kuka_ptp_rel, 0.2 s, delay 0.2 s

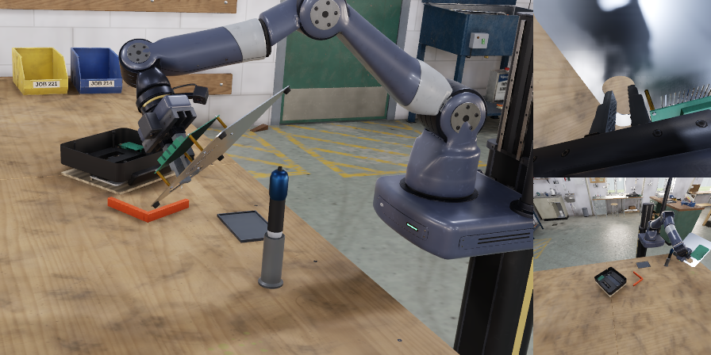R joints 7 63 40 43 97 -30, 644 80 242, -20 71 -68, -27 63 73, 19. Torso joints 515. Base. Camera 1012 1217 664, -39 -86 -33, -92 39 8

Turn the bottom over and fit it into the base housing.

PTP_REL {A1 1.60, A2 -0.87, A3 3.33, A4 2.50, A5 -0.11, A6 7.88}
GRIP(35.9)
